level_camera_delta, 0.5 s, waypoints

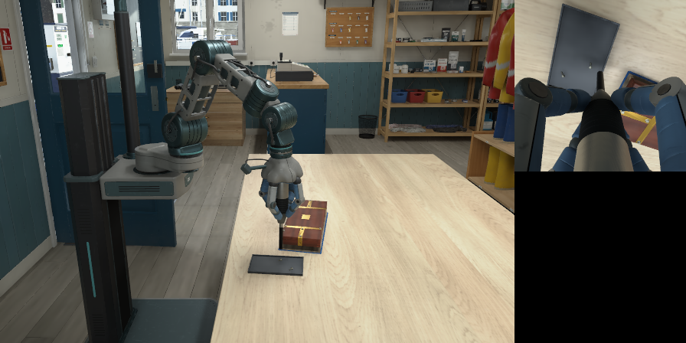R 69 466 1131, 5 100 3, 56 -5 83, 23, tips 0 -26 155, 28 0 156, 0 16 156, -15 0 156. Base. Camera 1374, 0 30 95, 100 1 0

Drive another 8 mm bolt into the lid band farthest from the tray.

R501521485500483500485t499526486i460492473m494470480r536490472 B500500500
